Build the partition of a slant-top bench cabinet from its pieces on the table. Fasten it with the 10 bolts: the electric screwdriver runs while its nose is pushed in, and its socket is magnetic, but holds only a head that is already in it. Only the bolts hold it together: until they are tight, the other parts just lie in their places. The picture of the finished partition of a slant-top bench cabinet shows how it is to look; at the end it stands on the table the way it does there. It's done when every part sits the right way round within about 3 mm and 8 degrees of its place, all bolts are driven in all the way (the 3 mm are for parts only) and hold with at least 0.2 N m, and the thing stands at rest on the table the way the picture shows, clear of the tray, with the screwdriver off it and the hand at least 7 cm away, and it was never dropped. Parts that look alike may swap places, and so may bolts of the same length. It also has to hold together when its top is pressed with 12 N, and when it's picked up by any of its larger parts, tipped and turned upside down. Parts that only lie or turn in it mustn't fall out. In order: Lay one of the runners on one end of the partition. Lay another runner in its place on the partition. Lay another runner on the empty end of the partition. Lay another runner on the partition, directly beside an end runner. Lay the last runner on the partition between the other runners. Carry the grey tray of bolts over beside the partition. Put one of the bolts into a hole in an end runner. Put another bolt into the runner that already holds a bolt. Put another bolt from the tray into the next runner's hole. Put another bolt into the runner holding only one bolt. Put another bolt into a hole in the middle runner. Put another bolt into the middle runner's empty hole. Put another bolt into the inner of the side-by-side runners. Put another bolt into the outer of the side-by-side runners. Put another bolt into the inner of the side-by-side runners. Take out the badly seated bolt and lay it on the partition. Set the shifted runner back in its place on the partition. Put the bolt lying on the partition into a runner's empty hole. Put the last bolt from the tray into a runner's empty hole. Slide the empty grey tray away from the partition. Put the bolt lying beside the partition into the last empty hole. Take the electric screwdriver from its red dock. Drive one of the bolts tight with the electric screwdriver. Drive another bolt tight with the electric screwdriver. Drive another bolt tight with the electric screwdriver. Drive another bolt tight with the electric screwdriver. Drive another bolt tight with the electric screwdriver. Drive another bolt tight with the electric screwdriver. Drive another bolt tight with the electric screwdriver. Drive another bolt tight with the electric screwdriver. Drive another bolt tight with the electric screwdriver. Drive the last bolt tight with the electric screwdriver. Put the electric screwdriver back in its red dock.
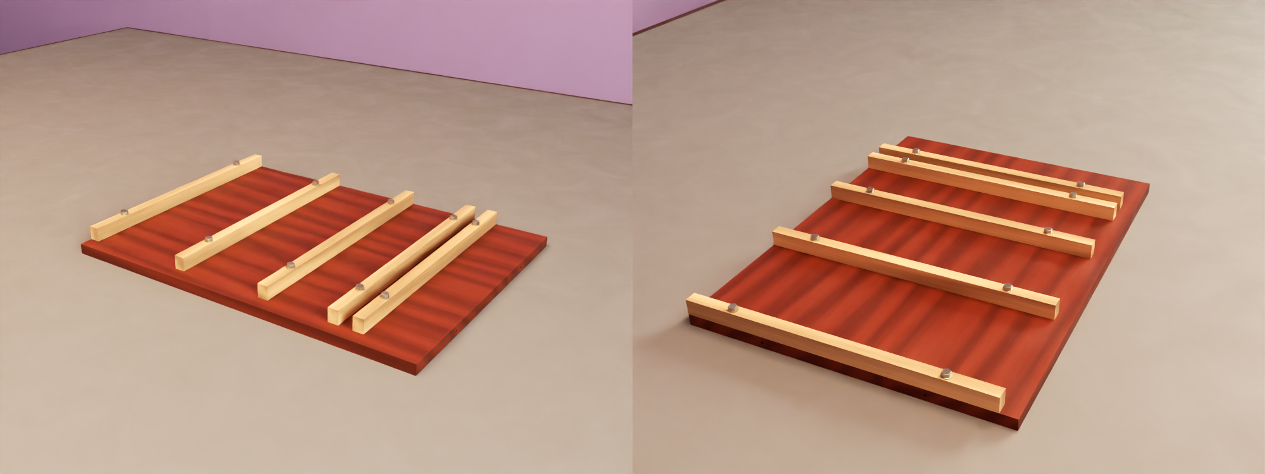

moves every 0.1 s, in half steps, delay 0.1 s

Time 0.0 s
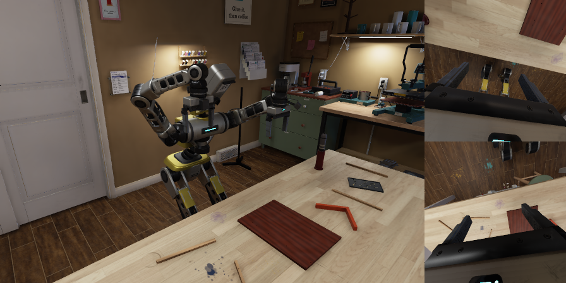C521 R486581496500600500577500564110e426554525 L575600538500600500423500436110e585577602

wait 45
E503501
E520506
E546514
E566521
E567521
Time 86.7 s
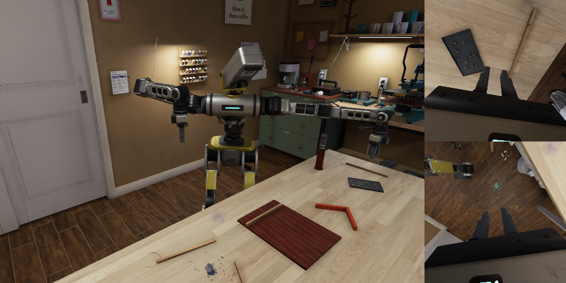C521 R465607533500600500517500401027e413555583 L709640560499600500575501566024e658591610

L503498499
hold
hold
hold
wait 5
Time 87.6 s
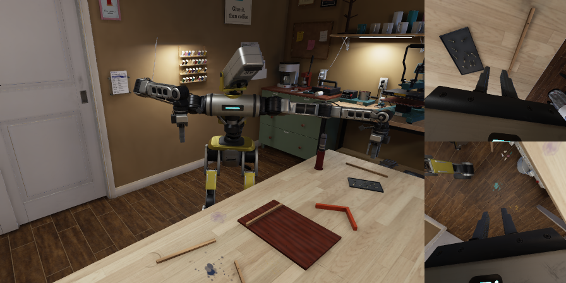C521 R465607533500600500517500401027e413555583 L709640560500600500575500566024e658591610

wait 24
L501504503
L503510508
L506520517
L508530527e498516516
L512538535
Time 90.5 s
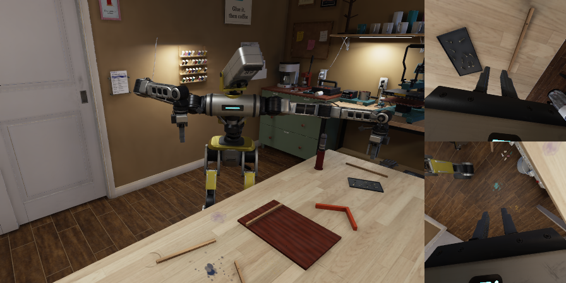C521 R465607533500600500517500401027e413555583 L710642562500600500575500566024e658591611

L514544540
L514546546
L512546546
L511544541
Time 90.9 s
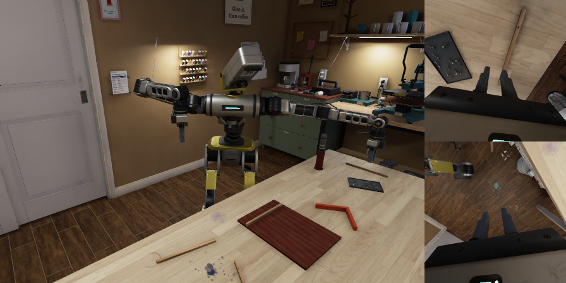C521 R465607533500600500517500401027e413556583 L713651570500600500575500566024e657595616

L511542532
L508540523e498516506
L506534513
L501530507
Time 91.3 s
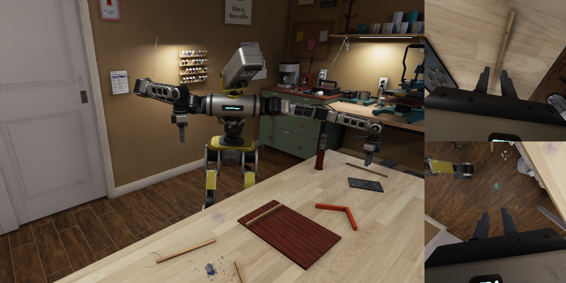C521 R465607533500600500517500401027e413556583 L715661577500600500575500566024e656597619

L499526502
L499520502
L500512500
L500508500
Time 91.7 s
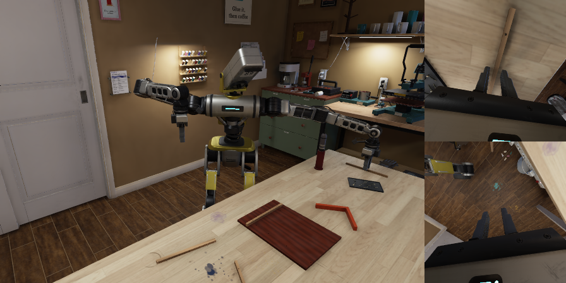C521 R465607533500600500517500401027e413556583 L715667579500600500575500566024e656599618

hold
hold
L498498499500500500476
hold
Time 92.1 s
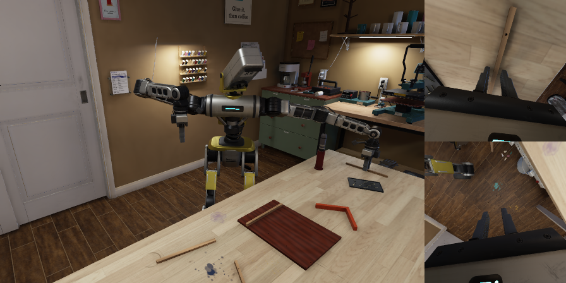C521 R465607533500600500517500401027e413556583 L715667578500600500575500566024e656599618

hold
L500502500
hold
hold
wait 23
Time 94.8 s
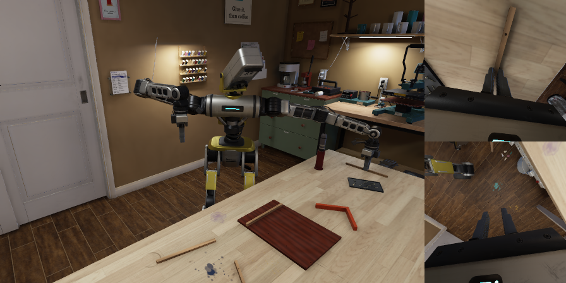C521 R465607533500600500517500401027e413556583 L715667578500600500575500566007e656599618

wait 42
L502496501
L502490501
L500476500
L498462499
L492456493500502500500
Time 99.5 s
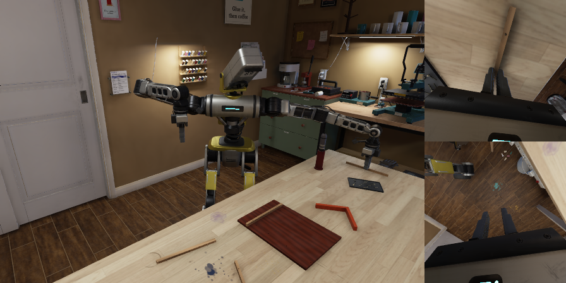C521 R465607533500600500517500401027e413556583 L715665578500600500575500566007e656598619

L482454482e498496510
L467456465500502500500
L454460449
L439462443502504501500
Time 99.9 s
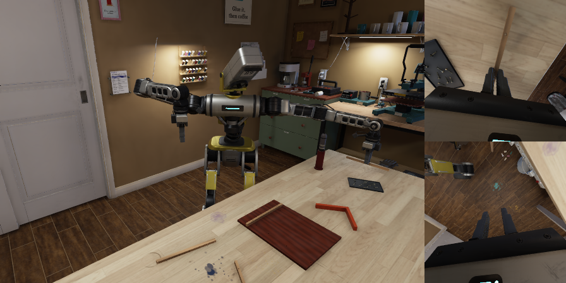C521 R465607533500600500517500401027e413556583 L710654573501600500576500565007e656596621

L427464440e500502500
L423464441499504502500
L424464443499504502500
L422466447499504502500
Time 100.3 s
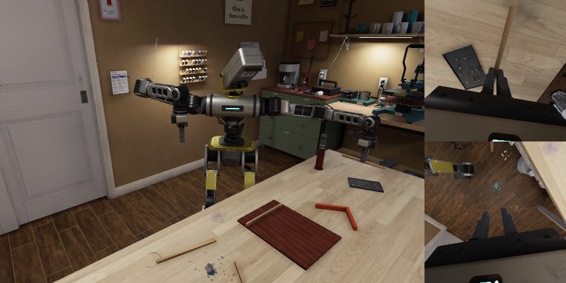C521 R465607533500600500517500401027e413556583 L694645560501600500578500563007e656596621

L417466449499504502500
L414466452499504502500e503498482
L410468455500504500500
L409470459500504500500
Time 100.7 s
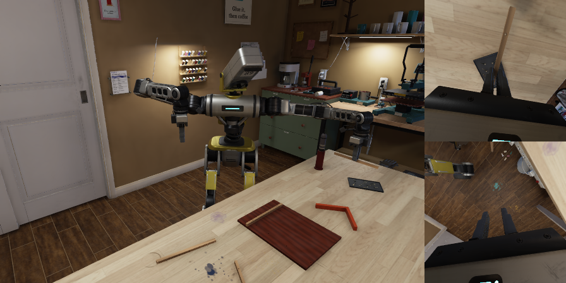C521 R465607533500600500517500401027e413556583 L678639550500600500579500561007e657595619

L408474465
L412474467499504502500
L415472465e504488463
L414470463501504503500
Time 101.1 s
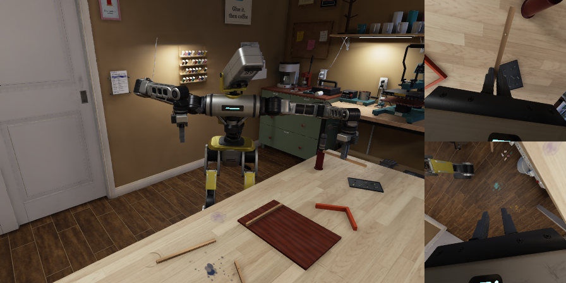C521 R465607533500600500517500401027e413556583 L658633542501600499581500559007e658592613

L410466461501504503500
L411466464500504500500
L416468468500504500500
L414470472499504502500
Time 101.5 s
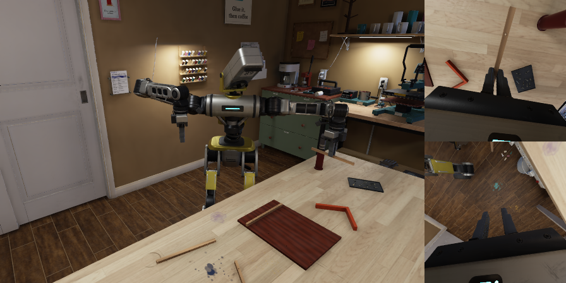C521 R465607533500600500517500401027e413556583 L639626534500600500583500556007e658587602

L411472475
L408472478500504500500
L405472479e481458436
L404474483500504500500
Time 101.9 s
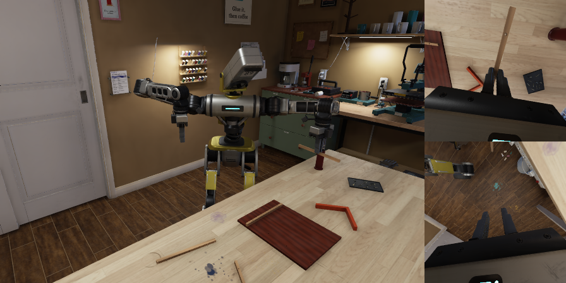C521 R465607533500600500517500401027e413556583 L619619529500600500584500554007e656580589

L404474483
L402476486501502503500
L399476489501504503500e457454435
L404476491
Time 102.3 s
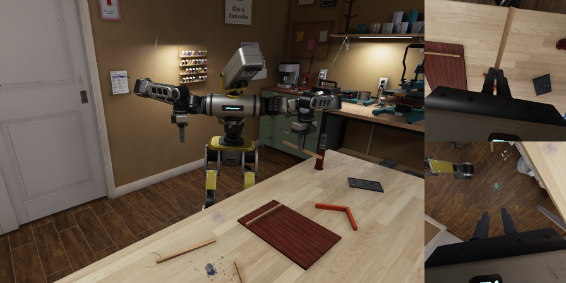C521 R465607533500600500517500401027e413556583 L595613525500600500585500552007e647568570

L414476493499502502500
L435482495499502502500
L458486498
L478492500
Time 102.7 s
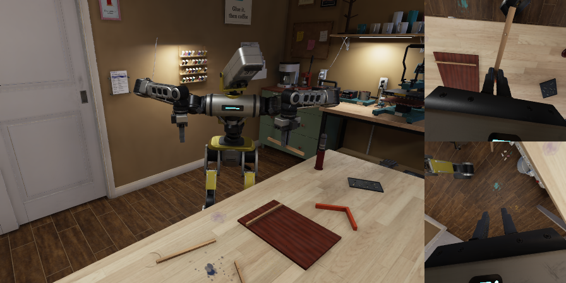C521 R465607533500600500517500401027e413556583 L580609523500600500586500551007e640563563

L492496499
hold
hold
hold
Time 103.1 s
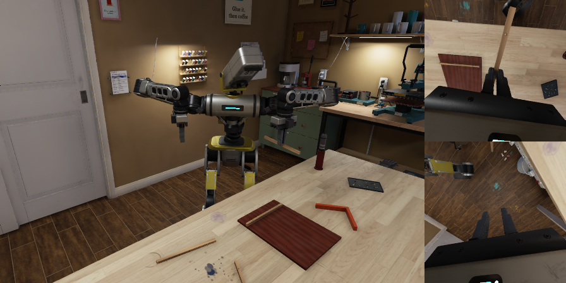C521 R465607533500600500517500401027e413556583 L577608523499600500586501550007e638562561

hold
R499500502 B500500496
R494500504500502500500 L494500498500502500500 B500500489
R486500509500504500500 L485500494500506500500 B500500481
R480500514500506500500 L476500489500506500500 B500500472
R479500518500508500500 L474500490500506500500 B500500464
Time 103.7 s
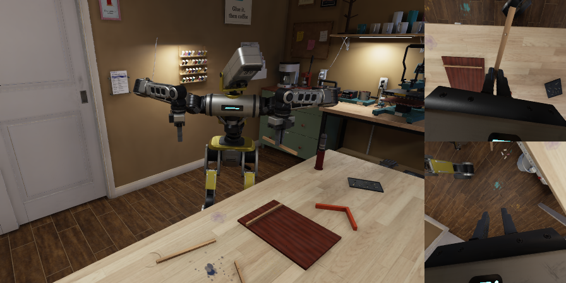C521 R461607536500600500513500401027e411556588 L572608521499600500589501546007e635562556

R478500520500508500500 L474500491498508499500 B500500457
R480500519500506500500 L473500492498508499500 B500500450
R483500518500506500500 L473500493500506500500 B500500443
R483500519500506500500 L475500494500506500500 B500500437
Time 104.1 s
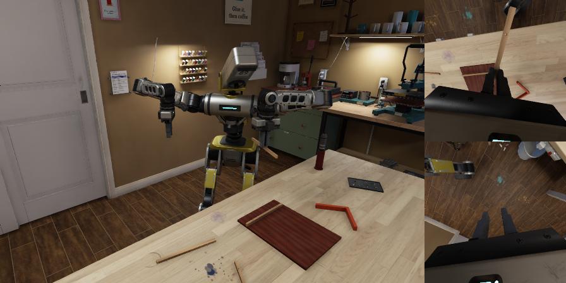C521 R446607550500600500494500400027e405559609 L553608515500600500596501529007e620560540

R487500518500506500500 L478500498500506500500 B500500432
R490500517500506500500 L480500499500506500500 B500500428
R491500515 L484500501 B500500424
R494500514502504500500 L486500502500504500500 B500500421
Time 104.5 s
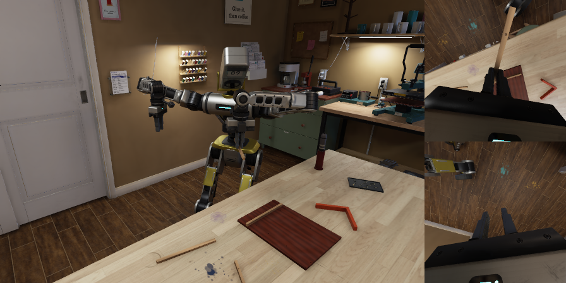C521 R429607576500600500467500406027e404562648 L521608513500600500600500501007e590560518

R496500512 L488498500 B500500419
R497500508500502500500 L492500501 B500500419
L494500503498502502500 B500500419
R500500502 B500500419
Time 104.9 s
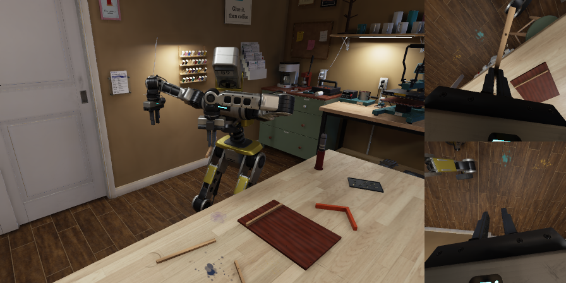C521 R421607601500600500446500416027e411563672 L496608518500600501598500478007e567559509

L502500499500500500500 B500500420
R499500498 L503500497 B500500423
R499500494 L505500496500498500500 B500500427
R501500488500498500500 L509500495 B500500431
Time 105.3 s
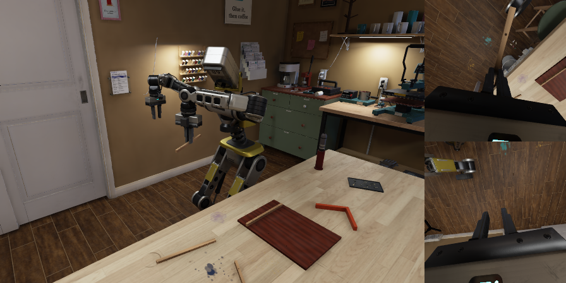C521 R418607628500600500427500432027e426563700 L471608530500600500589500455007e538559503

R499498487500496500500 L512500493500496500500 B500500436
R497500485500496500500 L512500490e518496498 B500500442
R497500482500496500500 L513500488500496500500 B500500448
R497500480500494500500 L516498488500494500500 B500500454
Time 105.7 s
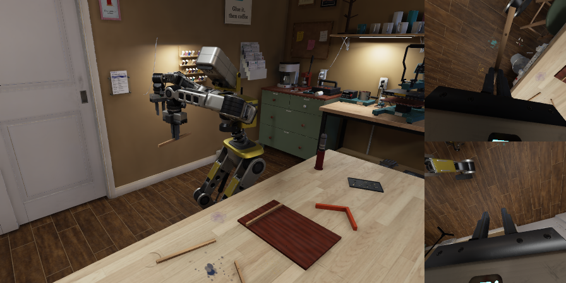C521 R421607649500600500415500447027e445561719 L454608542500600500579501439007e513559503

R496500477500494500500 L518500484500494500500 B500500462
R494500476500494500500 L519500482500494500500 B500500470
R493498473500494500500e486482477 L520500481500492500500 B500500478
R493500473500492500500 L520500480500492500500 B500500486
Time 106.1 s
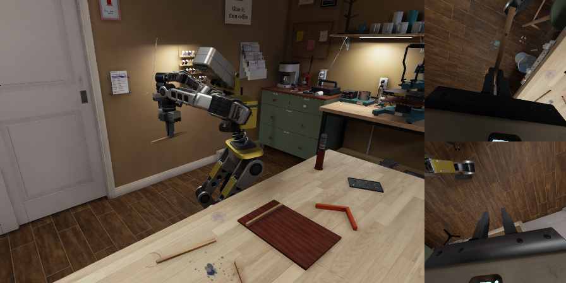C521 R423607656500600500412500453027e451559722 L449608547499600500575501434007e506560503

R492500473500492500500 L519500480500494500500
R492500471500492500500 L521500478500492500500 B505500505
R492500468500492500500 L522500477500492500500 B513500515
R489502465500492500500 L523502475501492499500 B522500525
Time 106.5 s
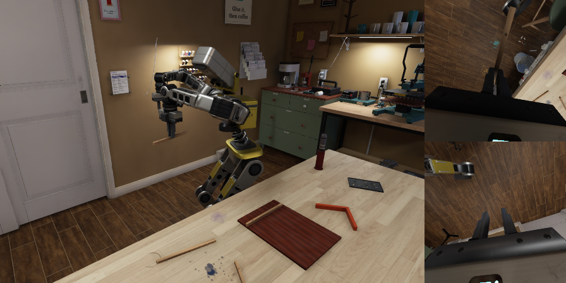C521 R422607652500600500414500449027e448557719 L452607544499600500578501437007e509561500

R490502465500490500500 L524502476501490499500 B530501535
R492500466500490500500 L526500478500490500500 B538502545
R494500467500492500500 L525502480499492499500 B546502553
R495502470500492500500 L524502485500492497500 B552503560
